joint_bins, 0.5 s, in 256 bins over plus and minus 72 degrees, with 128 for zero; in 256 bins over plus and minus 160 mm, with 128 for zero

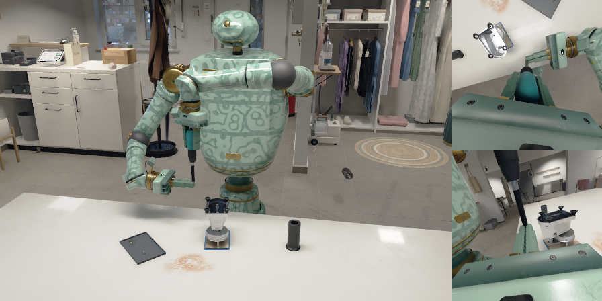R joints 7 36 -22 98 148 -80 107, 360 -114 148, 0 100 -1, 100 0 0, 2. L joints 112 -6 -97 92 134 -98 96, 359 -106 293, 0 0 -100, -50 -87 -1, 34. Torso joints 341. Base. Camera 1554 244 735, -92 -18 -35, -19 98 0

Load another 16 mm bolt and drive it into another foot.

128 128 128 127 128 128 128 1 129 128 129 128 129 127 127 57 128 128 128 128
